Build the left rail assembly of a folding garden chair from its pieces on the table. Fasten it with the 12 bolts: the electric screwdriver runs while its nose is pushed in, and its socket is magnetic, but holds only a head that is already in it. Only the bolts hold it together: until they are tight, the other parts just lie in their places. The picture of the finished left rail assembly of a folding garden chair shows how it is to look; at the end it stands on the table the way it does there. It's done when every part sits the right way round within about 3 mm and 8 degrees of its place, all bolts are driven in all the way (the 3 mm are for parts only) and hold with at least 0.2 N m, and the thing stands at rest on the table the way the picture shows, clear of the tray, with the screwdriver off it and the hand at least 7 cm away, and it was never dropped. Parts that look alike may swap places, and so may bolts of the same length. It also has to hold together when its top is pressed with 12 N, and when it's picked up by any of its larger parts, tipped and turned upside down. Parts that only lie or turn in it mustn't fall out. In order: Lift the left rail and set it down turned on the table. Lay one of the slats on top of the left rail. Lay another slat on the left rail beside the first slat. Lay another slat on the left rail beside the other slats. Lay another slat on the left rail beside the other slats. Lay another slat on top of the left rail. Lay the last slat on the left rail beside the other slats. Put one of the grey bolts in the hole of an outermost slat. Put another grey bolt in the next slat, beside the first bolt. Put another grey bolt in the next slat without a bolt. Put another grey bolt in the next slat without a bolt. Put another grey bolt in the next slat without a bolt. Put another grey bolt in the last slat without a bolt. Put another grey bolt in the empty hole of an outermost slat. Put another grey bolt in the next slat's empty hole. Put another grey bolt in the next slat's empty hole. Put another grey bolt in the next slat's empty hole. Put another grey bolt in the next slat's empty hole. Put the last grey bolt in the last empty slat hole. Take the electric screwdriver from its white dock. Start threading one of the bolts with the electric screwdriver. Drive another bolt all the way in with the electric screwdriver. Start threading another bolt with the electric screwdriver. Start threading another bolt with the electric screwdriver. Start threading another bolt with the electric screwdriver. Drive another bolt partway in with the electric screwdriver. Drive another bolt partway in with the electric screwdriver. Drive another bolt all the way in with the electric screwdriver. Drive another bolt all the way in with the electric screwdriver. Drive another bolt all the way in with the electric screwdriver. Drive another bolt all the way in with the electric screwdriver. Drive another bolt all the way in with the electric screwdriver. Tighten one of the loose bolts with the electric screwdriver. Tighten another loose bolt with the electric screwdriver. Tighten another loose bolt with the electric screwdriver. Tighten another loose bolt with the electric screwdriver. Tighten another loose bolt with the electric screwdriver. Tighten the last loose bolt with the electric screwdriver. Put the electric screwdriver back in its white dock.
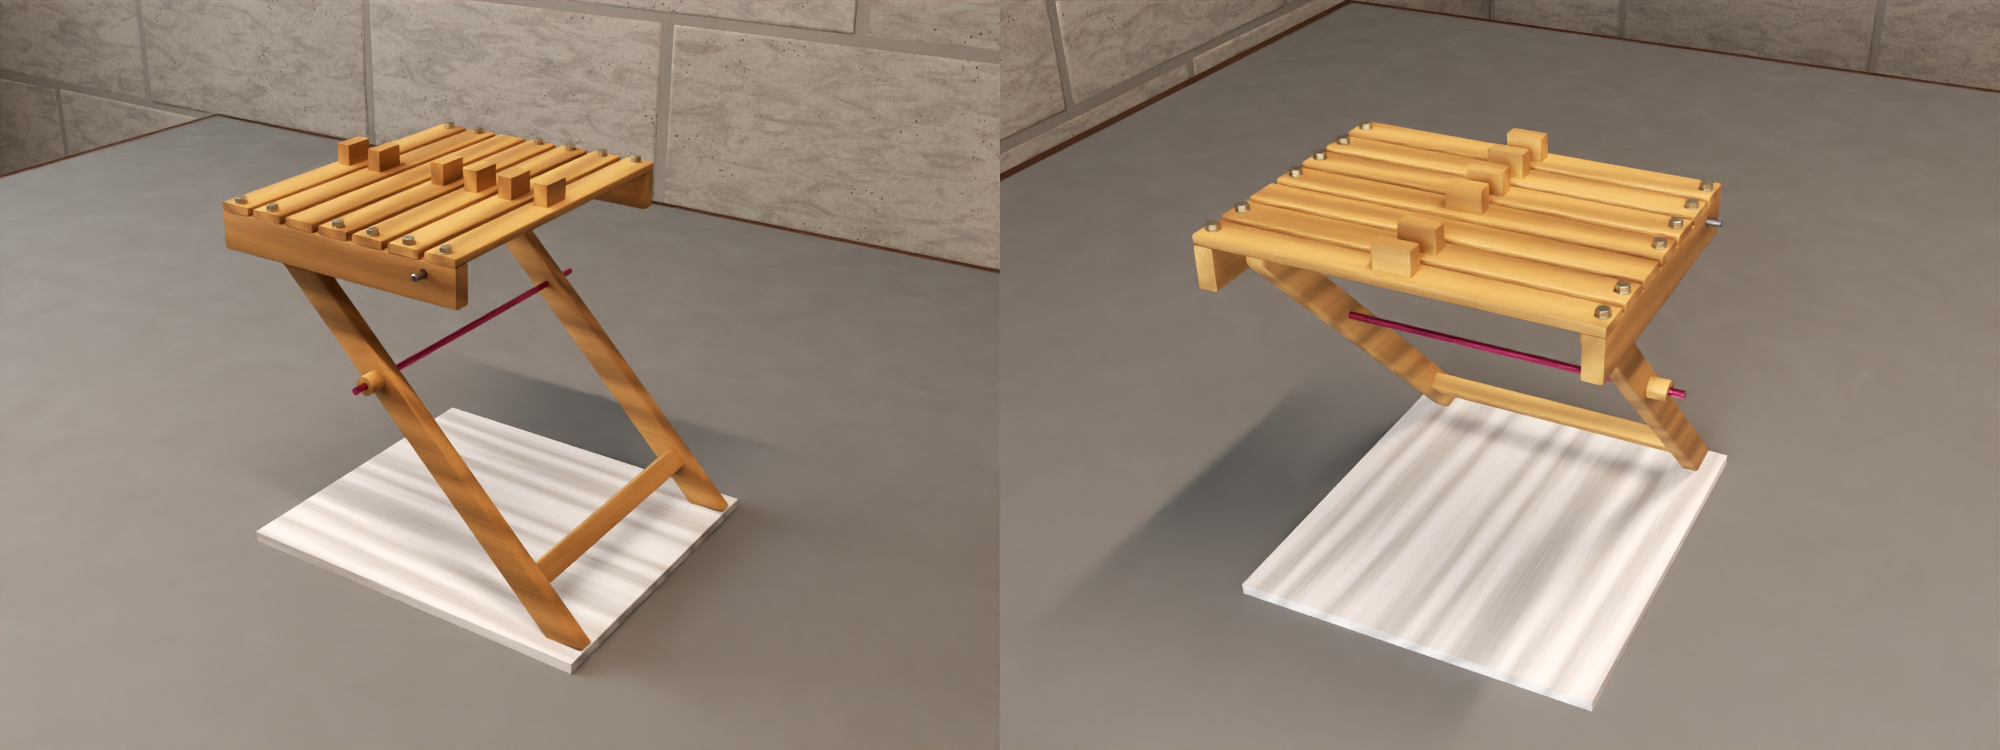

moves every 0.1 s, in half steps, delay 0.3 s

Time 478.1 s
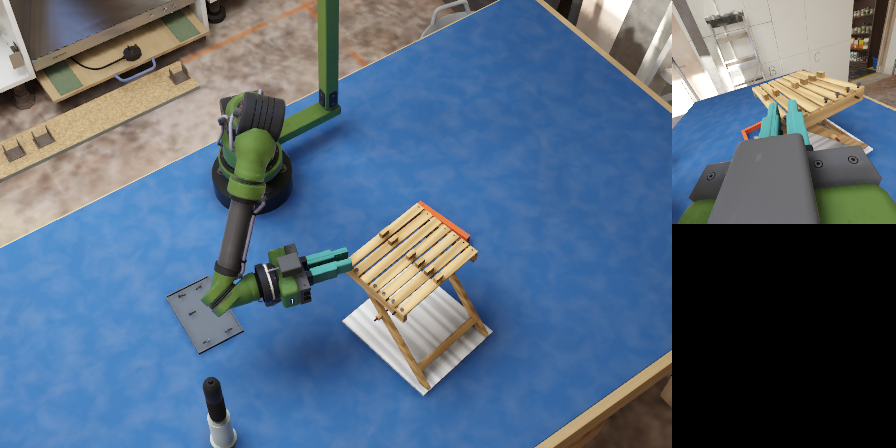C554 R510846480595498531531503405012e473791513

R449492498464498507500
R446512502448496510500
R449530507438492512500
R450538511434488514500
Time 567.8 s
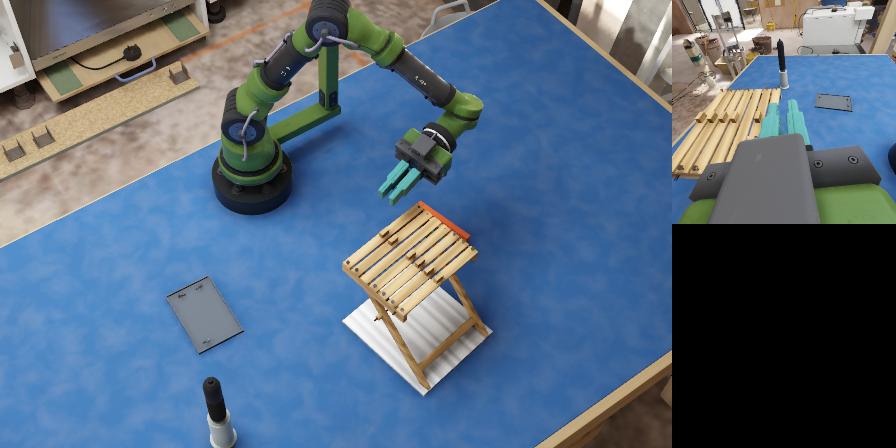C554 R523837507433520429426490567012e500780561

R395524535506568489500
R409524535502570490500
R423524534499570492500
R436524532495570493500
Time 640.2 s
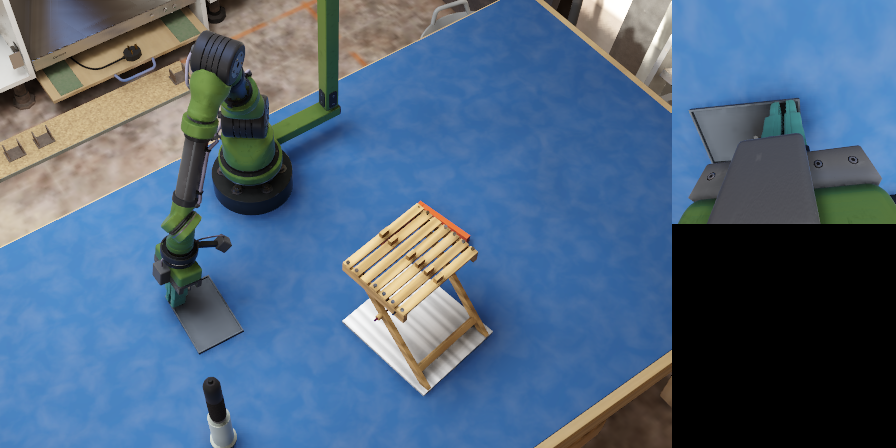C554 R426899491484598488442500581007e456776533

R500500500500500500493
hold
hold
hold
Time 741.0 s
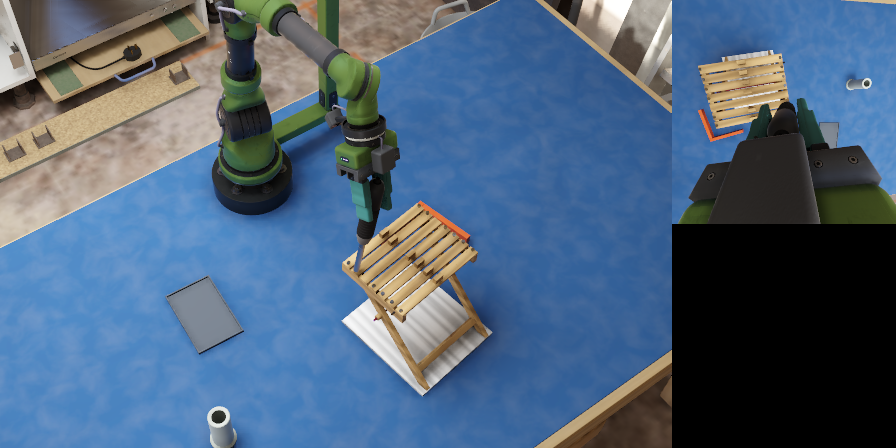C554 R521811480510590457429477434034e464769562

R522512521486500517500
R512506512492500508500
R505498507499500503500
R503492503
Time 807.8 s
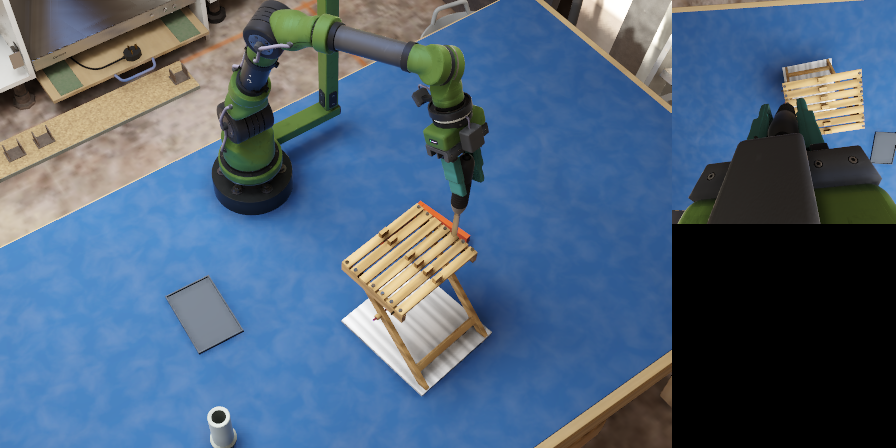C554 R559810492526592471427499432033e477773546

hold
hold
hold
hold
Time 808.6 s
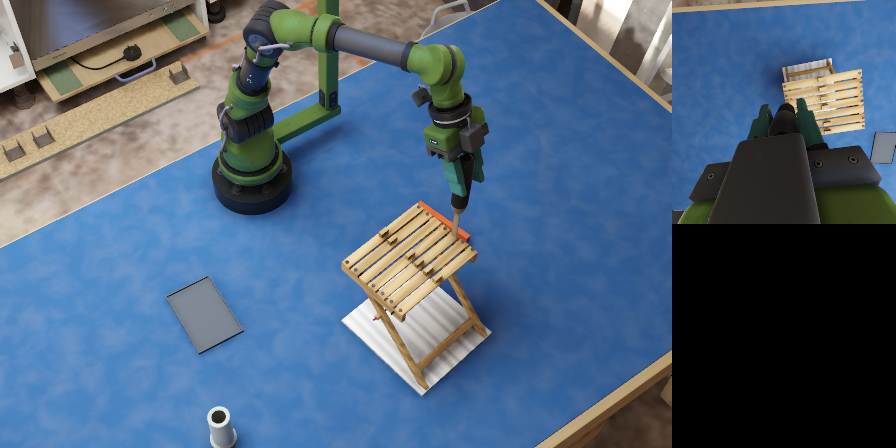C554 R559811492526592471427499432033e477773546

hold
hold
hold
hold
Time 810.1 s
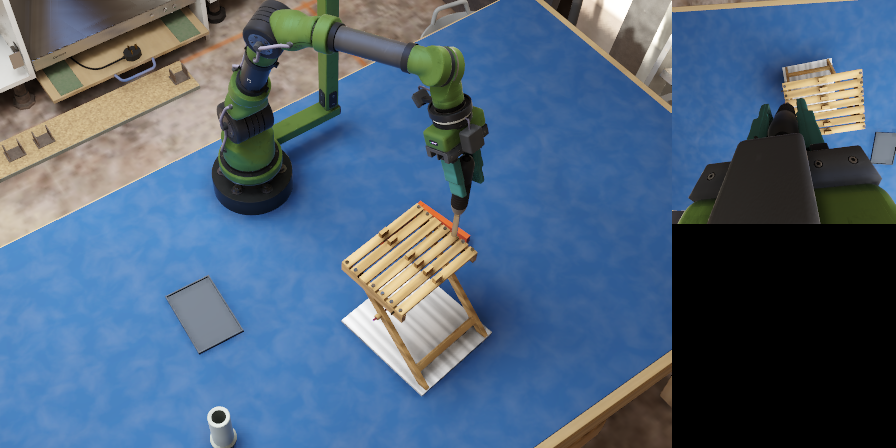C554 R559811492526592471427499432033e477773546

hold
R500510500
hold
hold
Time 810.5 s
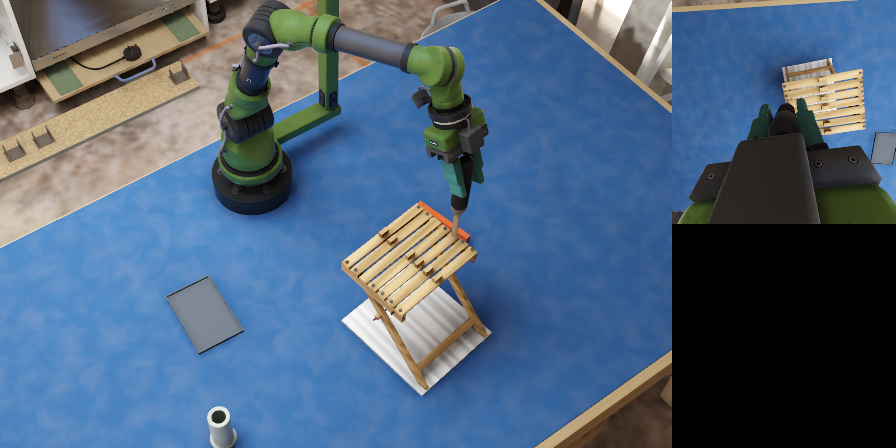C554 R559811492526592471427499432033e477773546

hold
hold
hold
hold
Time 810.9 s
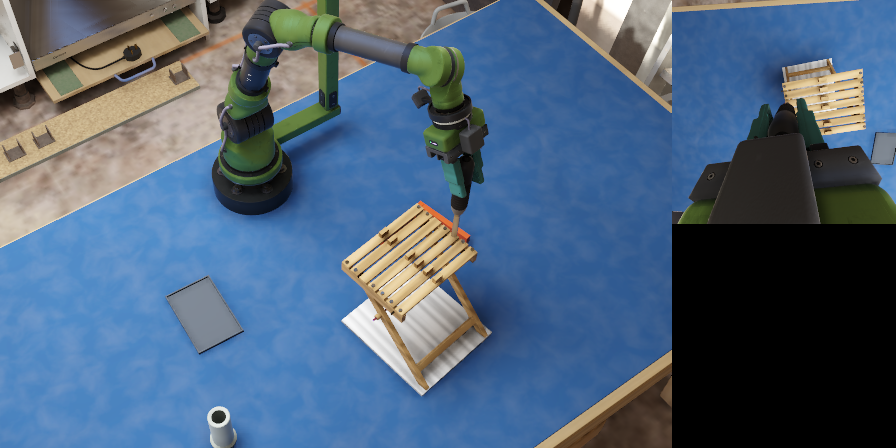C554 R559811493526592471427499432033e477773547

hold
R499508498
hold
hold
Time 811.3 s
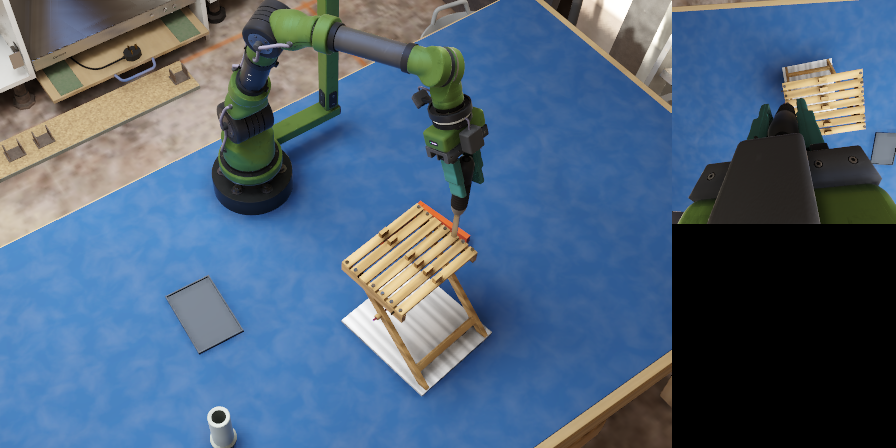C554 R559812493526592471427499432033e477773547

hold
hold
hold
hold
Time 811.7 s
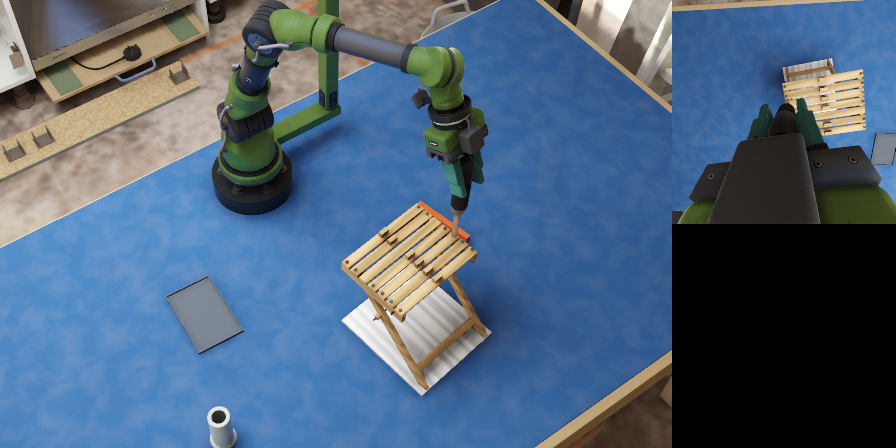C554 R559812493526592471427499431033e477773546

hold
hold
hold
hold
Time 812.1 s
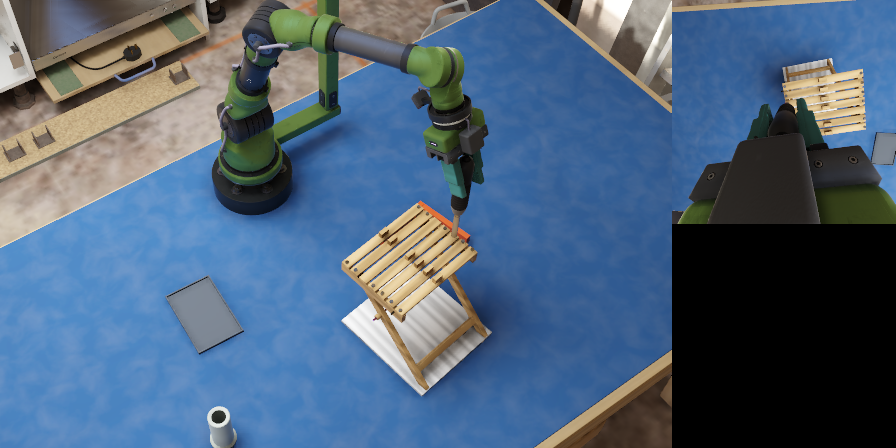C554 R559812492526592471427499432033e477773546

hold
hold
hold
hold
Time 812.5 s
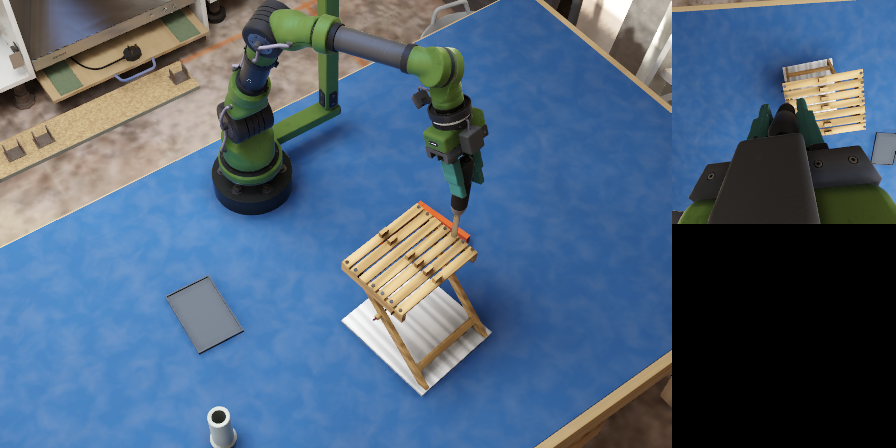C554 R559812492526592471427499432033e477773546

hold
R500502500
R497496499
R487498490508500492500
R476500480517500484500
R468504471523500477500
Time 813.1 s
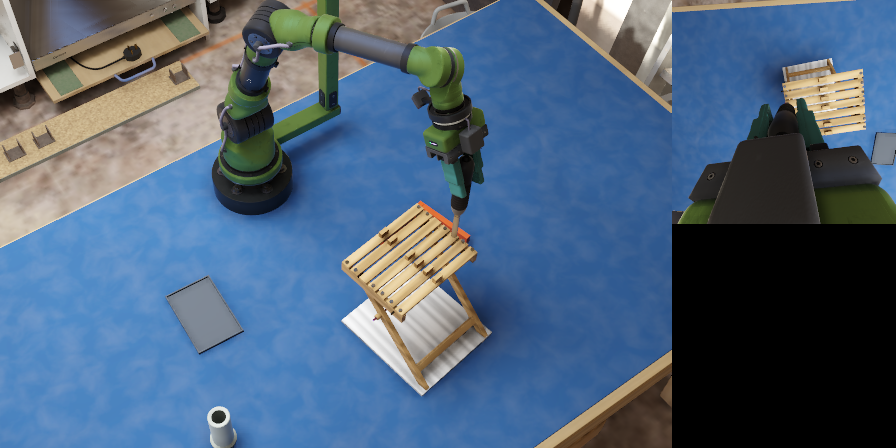C554 R559811492526592471427499432033e477773546

R464506468524500474500
R461510467526500474500
R463514466526500474500
R467516469523500477500
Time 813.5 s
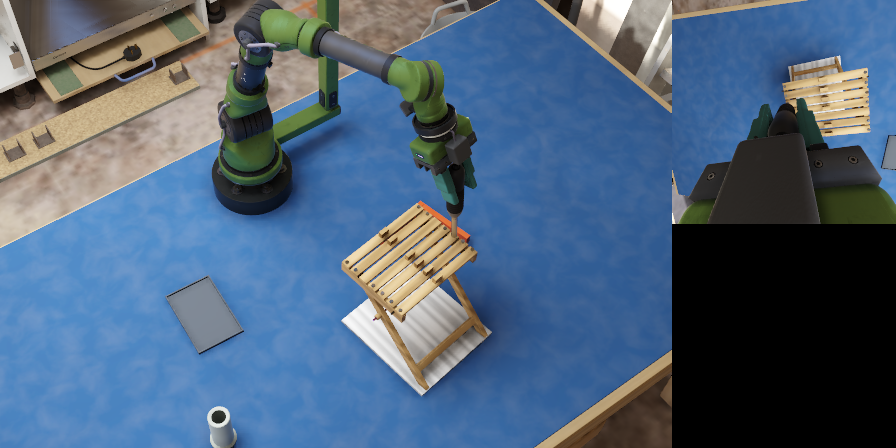C554 R554811489536591480428514433033e473772547

R472514475518500481500
R482508484512500488500
R491500493507500495500
R497494499
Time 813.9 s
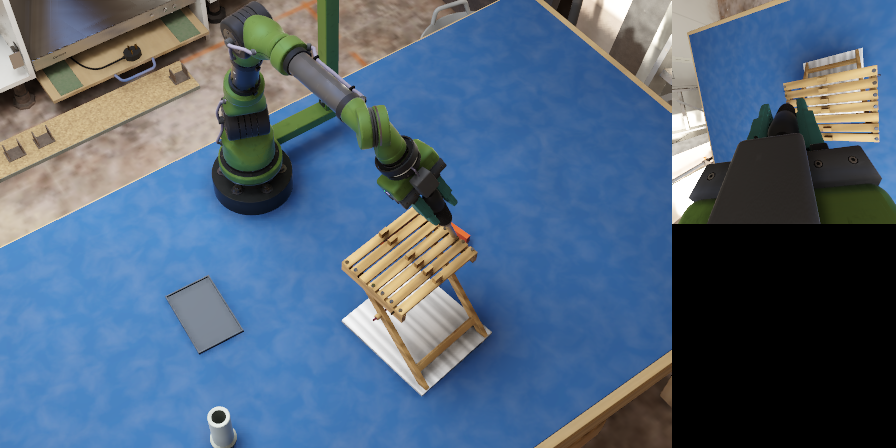C554 R547814481554584497433541438033e468772544

R500488500
R509478505493500505500
R518470512488500512500
R526468515484500518500
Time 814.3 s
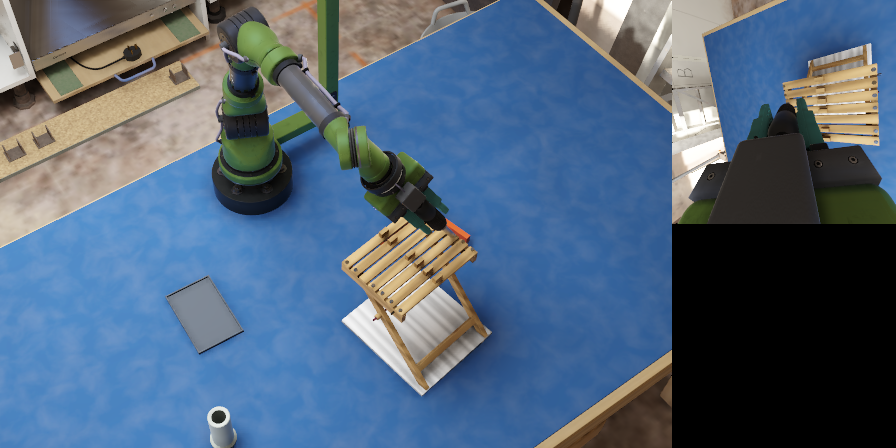C554 R544815479559581502436549440033e467773542

R532472512481500521500
R536478513477500523500
R537484514478500525500
R535488515478500525500
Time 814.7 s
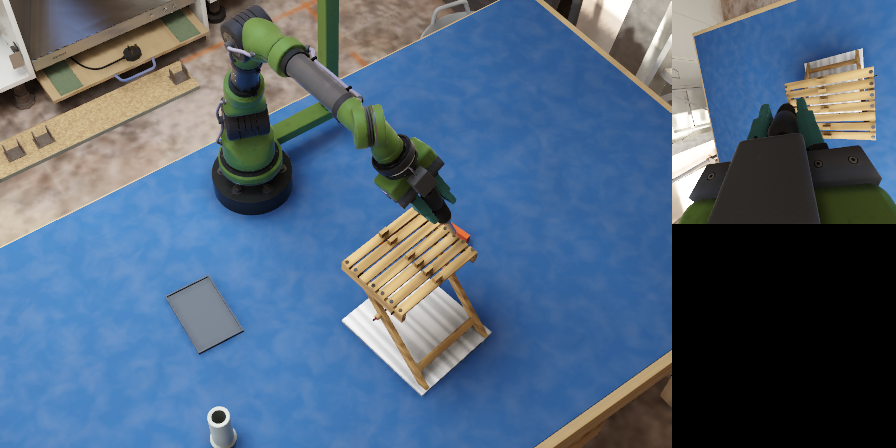C554 R547810481552585496432538437033e469773543

R532490514479500522500
R528494514481500517500
R523500512486500513500
R514502507492500508500
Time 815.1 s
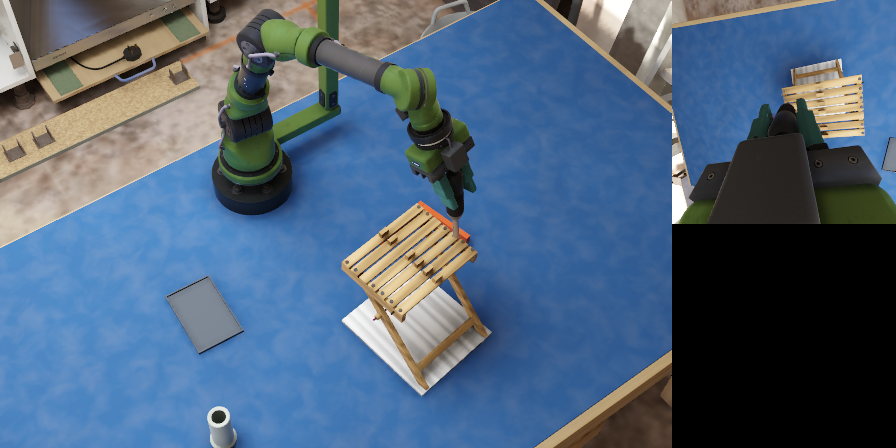C554 R555806484536591481428514432033e476774542

R505504502497500503500
R500504500
R498504501
hold
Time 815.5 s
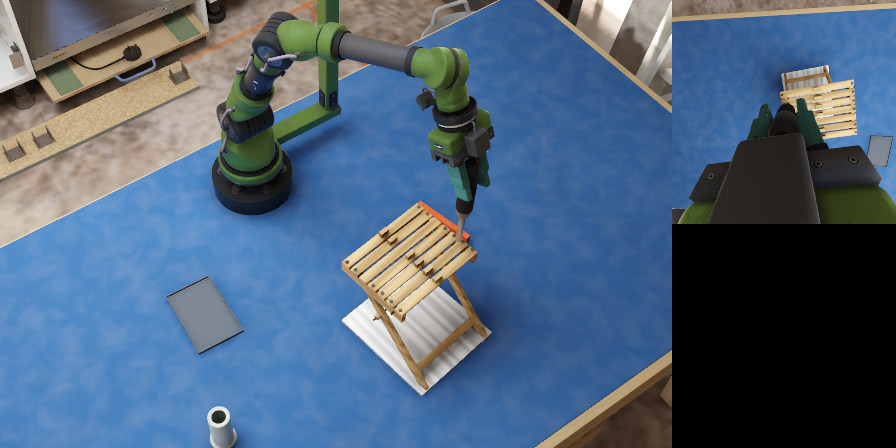C554 R560806487526592471427500432033e482776542

hold
hold
hold
hold
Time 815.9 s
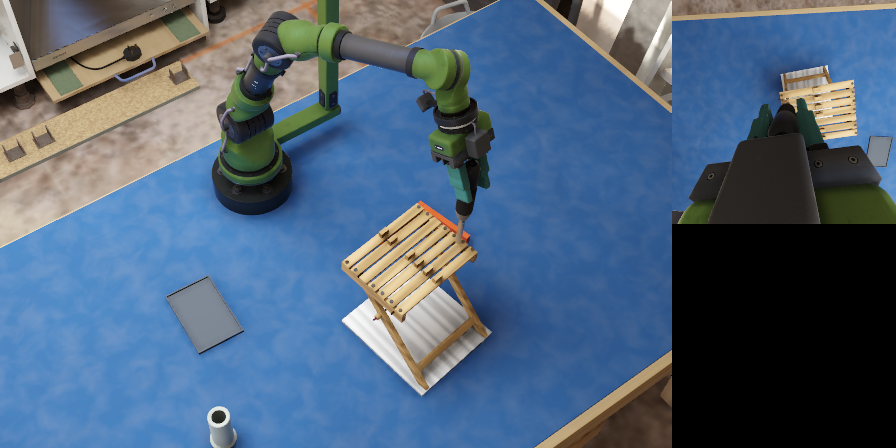C554 R560807487526592471427499432033e481776542

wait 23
R503500501
R506500504
R508500508
R508502508
R508502508
R507502506
R505502502
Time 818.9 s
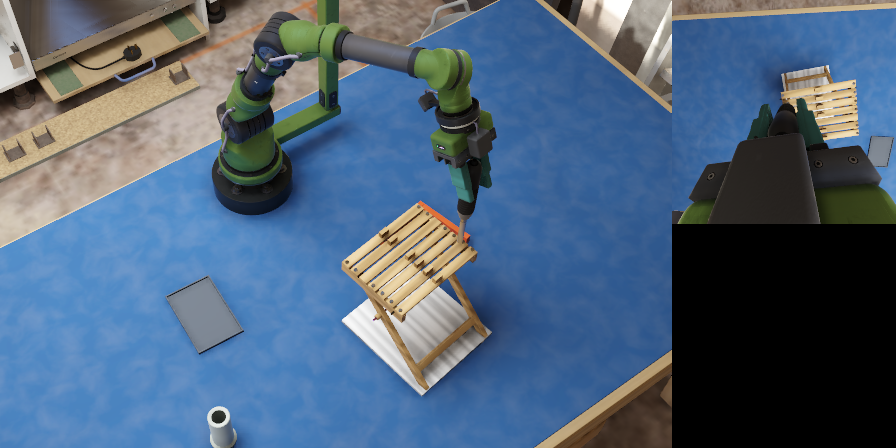C554 R561807487526592471427499432033e482776542

R503504501
hold
R498502501
hold
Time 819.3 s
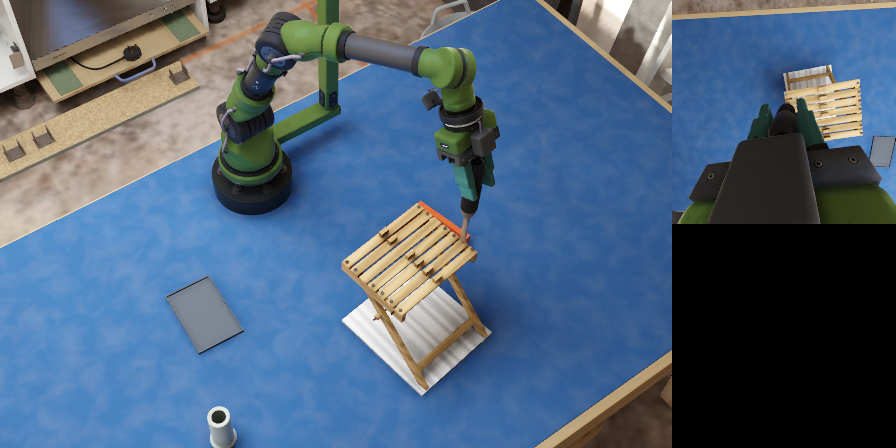C554 R562808488526592471427499432033e483776542

R500502500
hold
R500504500
R500506500
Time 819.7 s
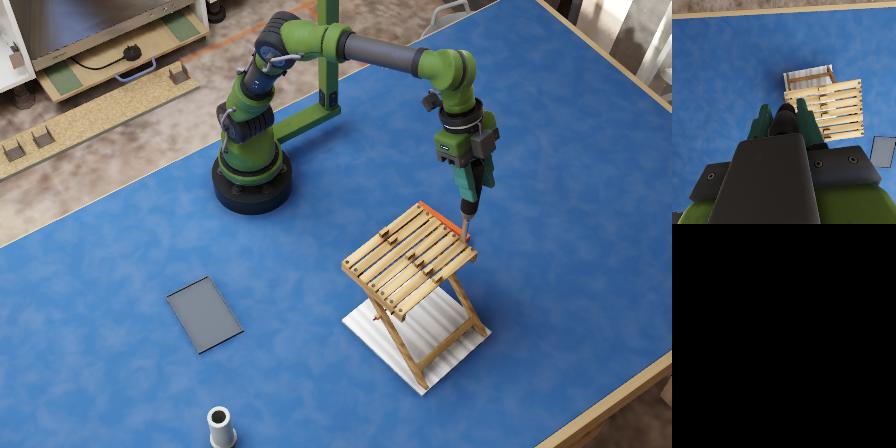C554 R562809488526592471427499432033e482776542

hold
R500508500
R500510500
hold
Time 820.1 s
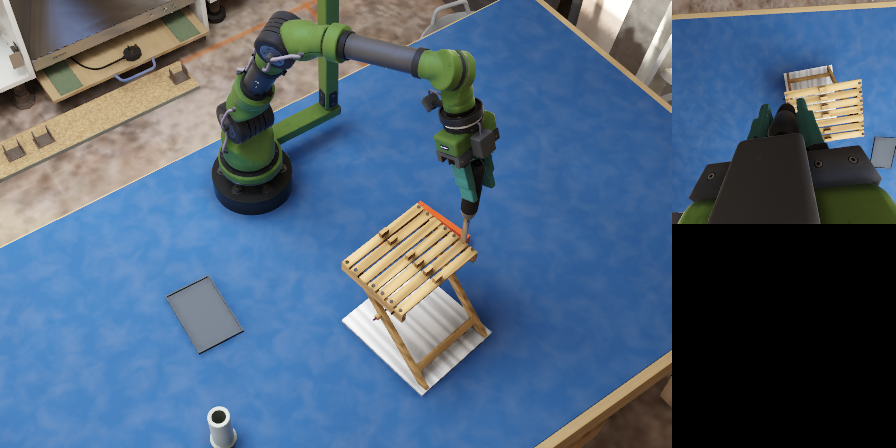C554 R562809489526592471427499432033e482776542

R502510499
R502512499
hold
hold
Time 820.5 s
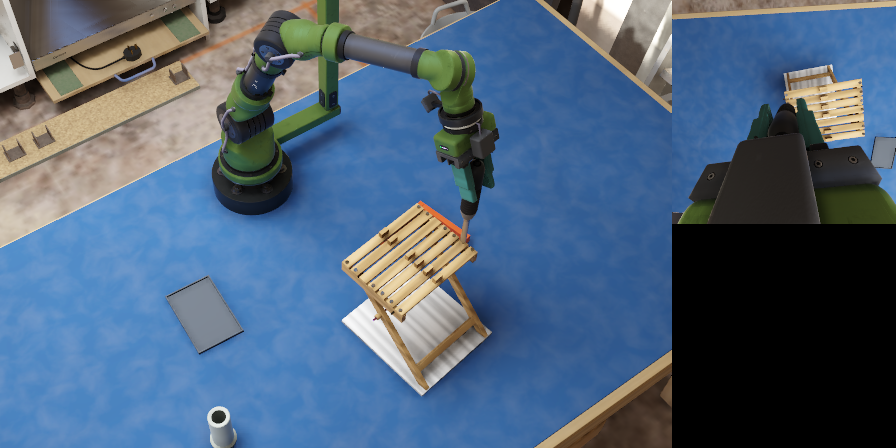C554 R562810489526592471427499432033e482776543

R502510499
hold
hold
hold
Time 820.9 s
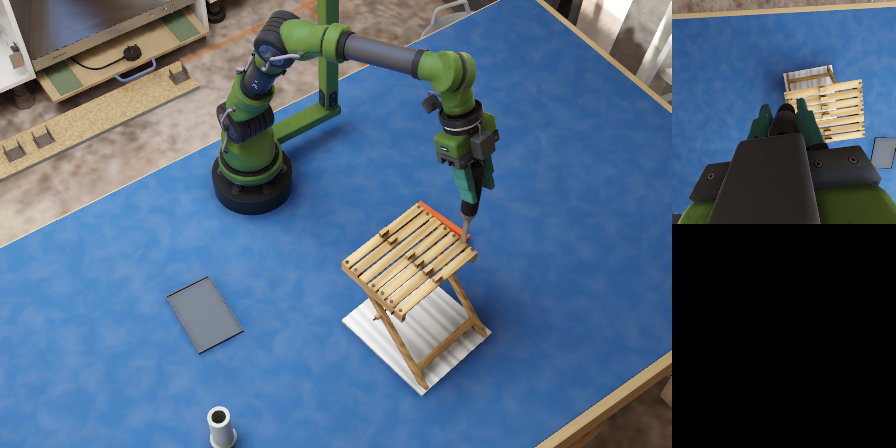C554 R562810489526592470427499432033e482776543

hold
hold
hold
hold
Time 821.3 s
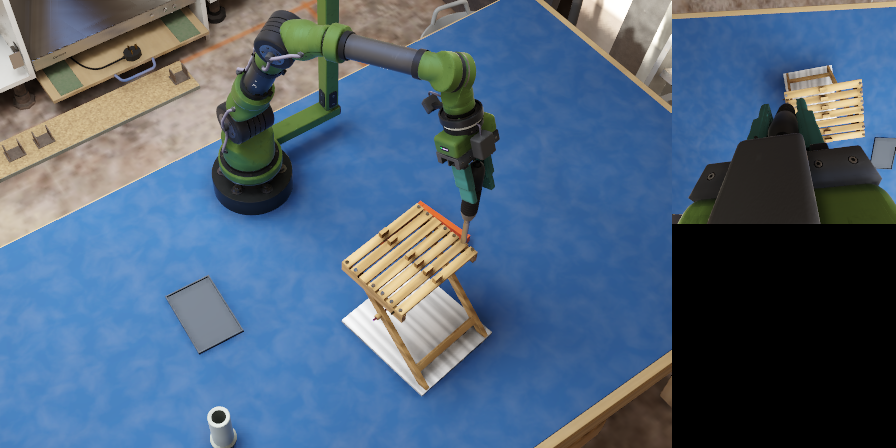C554 R563810489526592470427499432033e482776543

hold
hold
hold
hold
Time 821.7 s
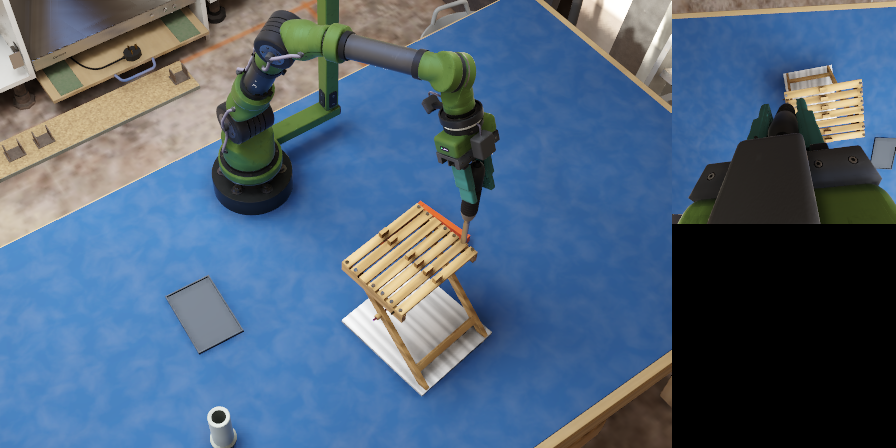C554 R563810489526592470427499432033e482776543

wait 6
R502508499
R502510499
hold
R500510500
hold
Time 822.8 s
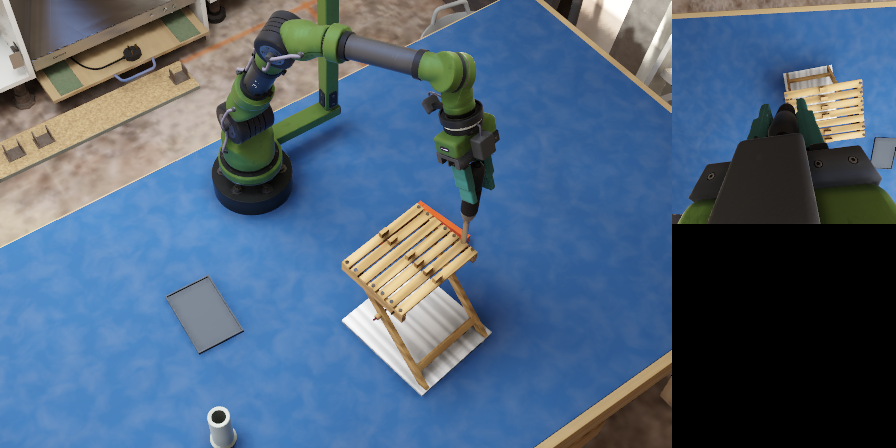C554 R563811488526592471427499432033e482776543

hold
hold
R502510499
hold
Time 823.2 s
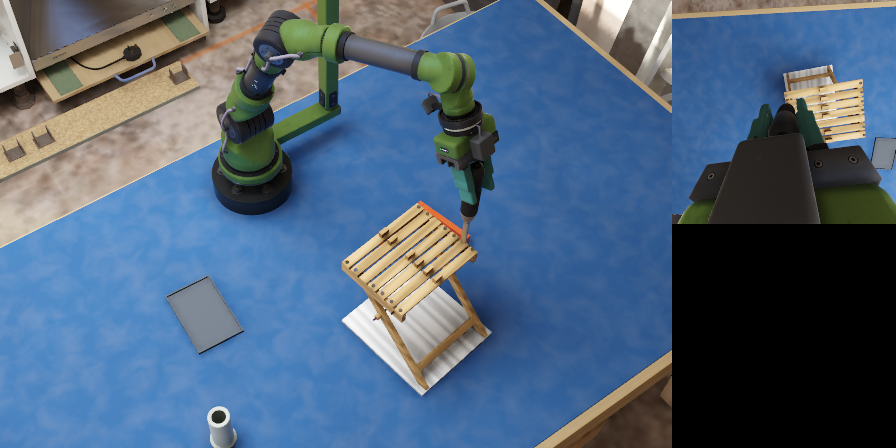C554 R562811488526592471427499432033e482776543

R500510500
R500510500
R500512500
hold
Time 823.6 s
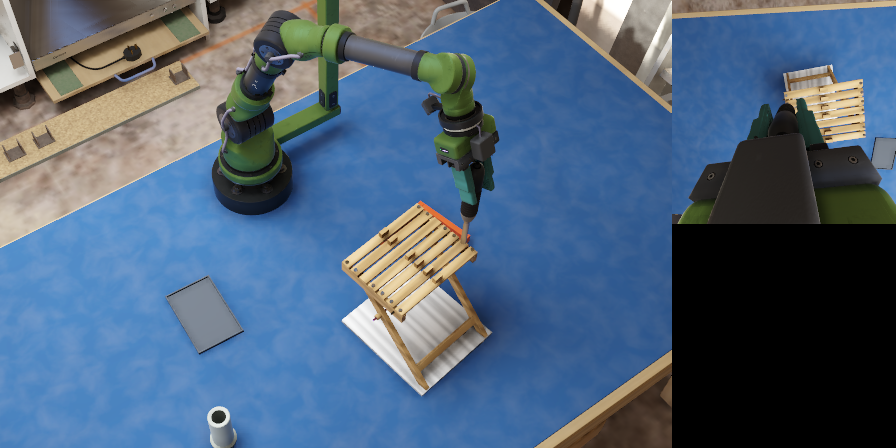C554 R563811488526592471427499432033e482776543

hold
hold
hold
hold
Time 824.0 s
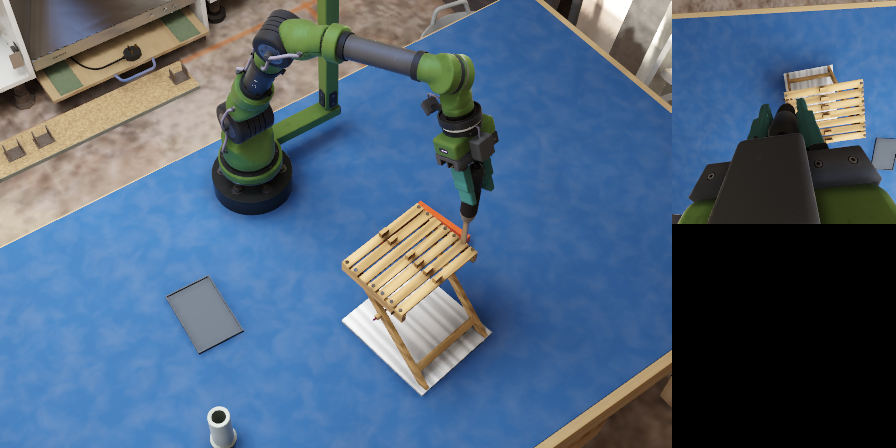C554 R562811488526592471427499432033e481775543

hold
hold
hold
hold
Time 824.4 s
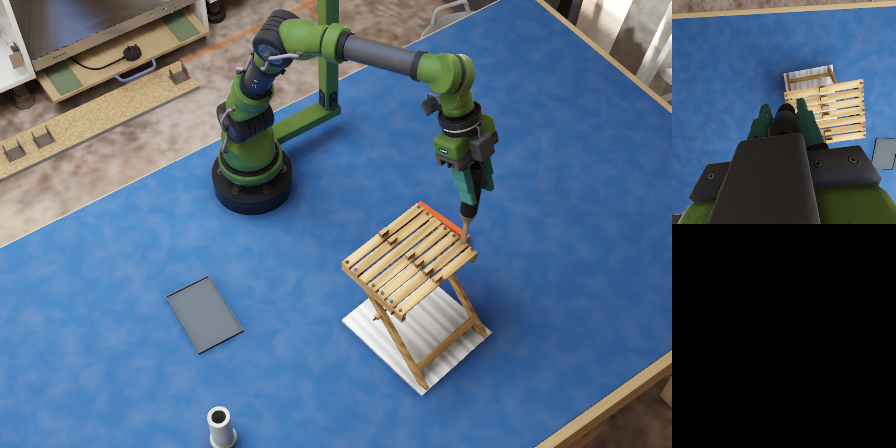C554 R562811488526592471427499432033e481775543

hold
hold
hold
hold
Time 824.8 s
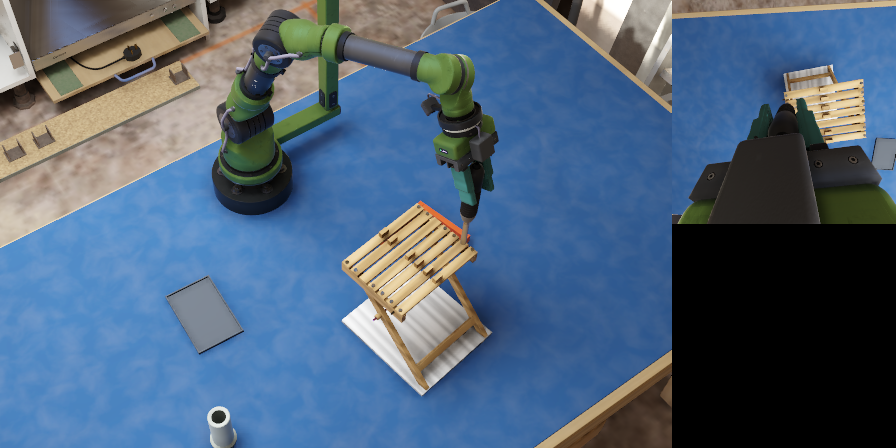C554 R562811488526592471427499432033e481775543

hold
hold
hold
hold
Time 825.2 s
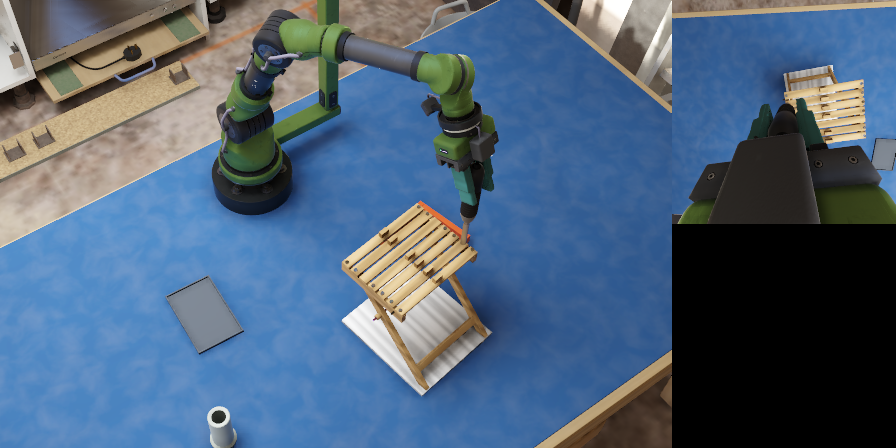C554 R563811489527592471428499431033e481775543

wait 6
R502504499
R500498500
R492496492507502495500
R480500480514502487500
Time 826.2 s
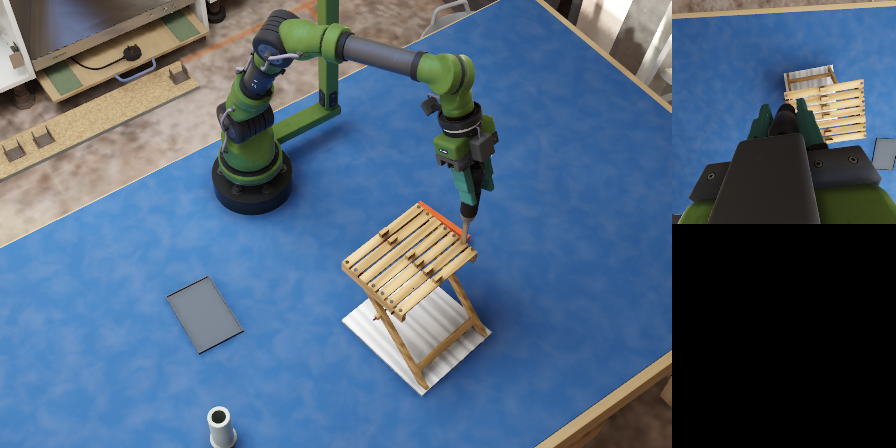C554 R562811488527592471427499432033e481775543

R470502472521500478500
R464506468524500474500
R463510466526500474500
R463514466526500474500
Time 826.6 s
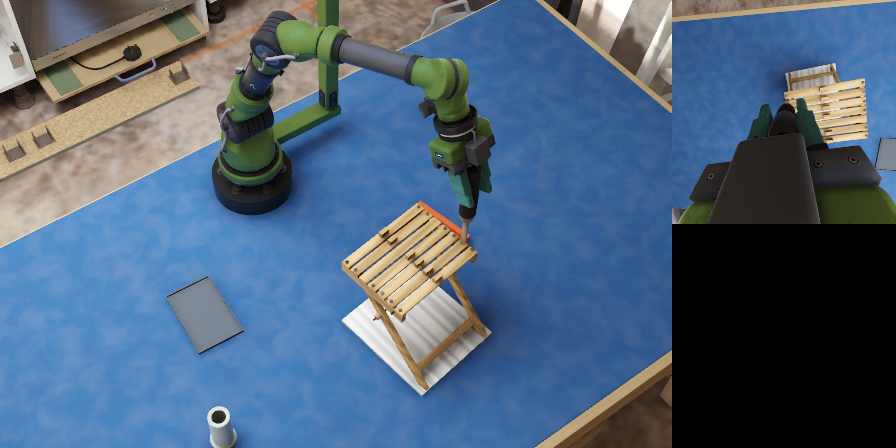C554 R561811486530592475427506432033e480775542

R465516469522500475500
R469516474519500479500
R479510481514500487500
R489504490508500494500
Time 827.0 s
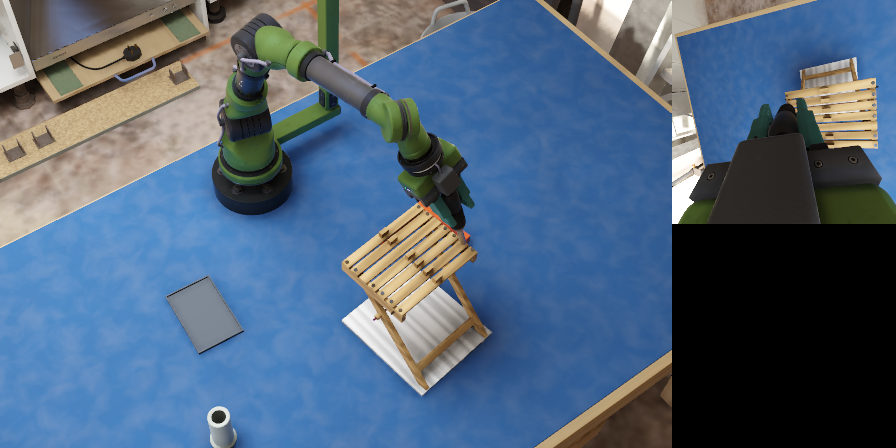C554 R553813479549587493431534436033e472775539

R497494497
R500488500
R506480504494500502500
R515472509491500508500
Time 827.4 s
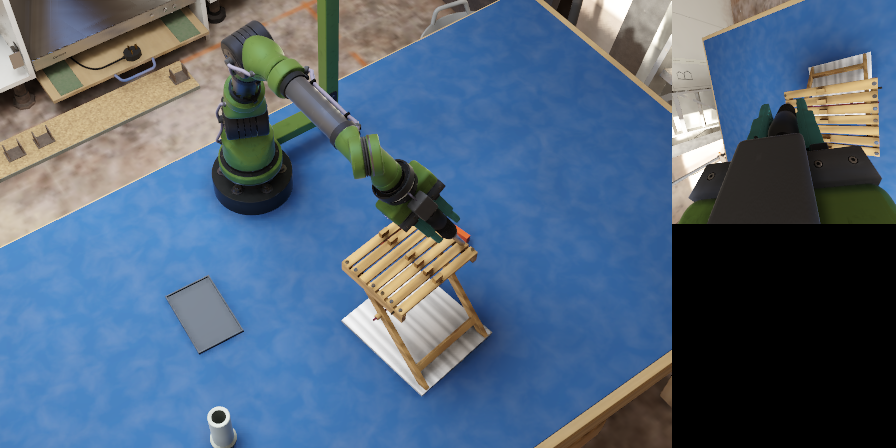C554 R548815475559581502436549441033e469775536

R523468514485500515500
R530472513483500521500
R532476514479500522500
R537482514478500525500
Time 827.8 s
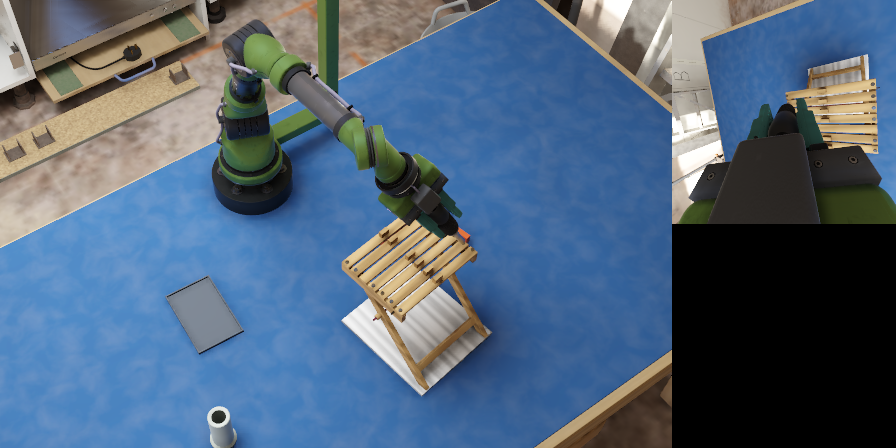C554 R550812476556583499434544439033e470775537

R537486514476500526500
R535490515477500523500
R530494513480500520500
R525498513485500515500
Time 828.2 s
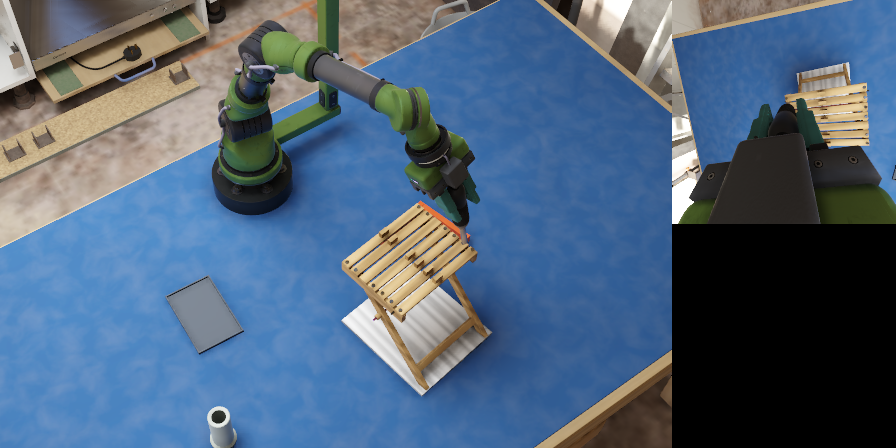C554 R556807479542590486429523434033e477776537

R517500508491500508500
R506504504
R500506500498500501500
R498504501
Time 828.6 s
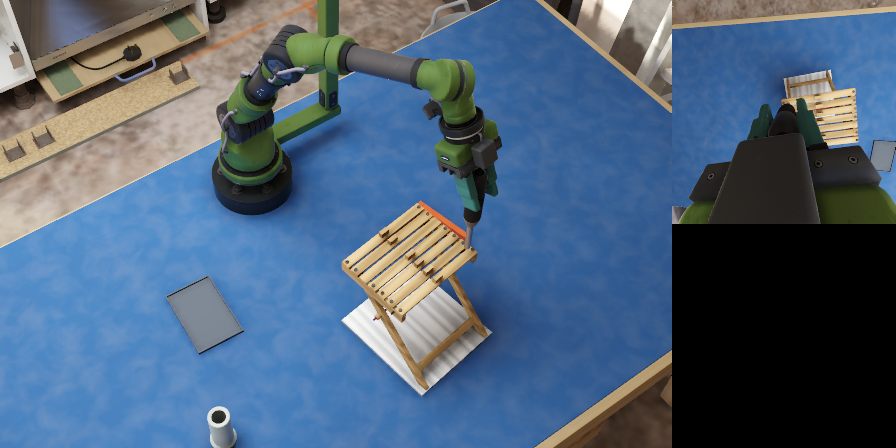C554 R563806482527592473427502432033e486779538

hold
hold
hold
hold
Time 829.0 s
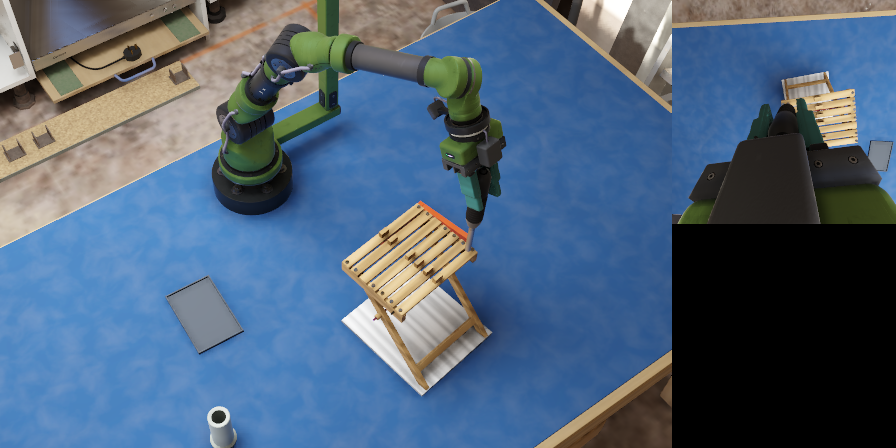C554 R564807482526592471427499432033e487779538

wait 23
R501500502
R504502505
R509504505
R509504507
R509502507
R508502508
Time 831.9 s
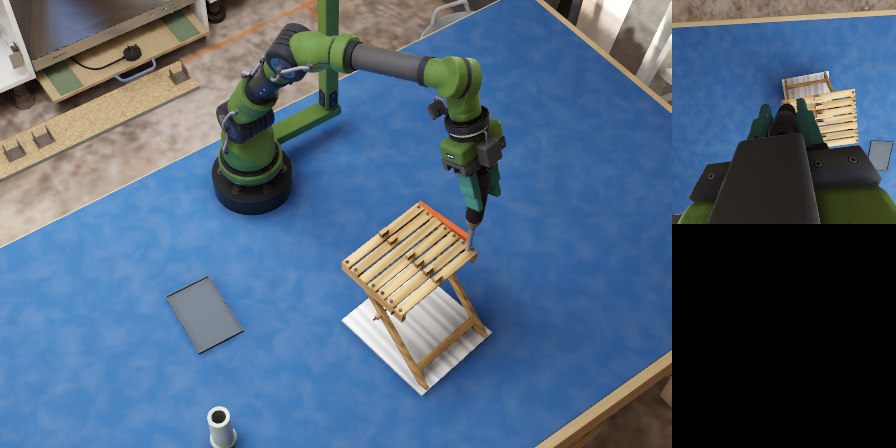C554 R564807483526592471427499432033e487779538

R507502506
R503502503
R500502500
R498502501
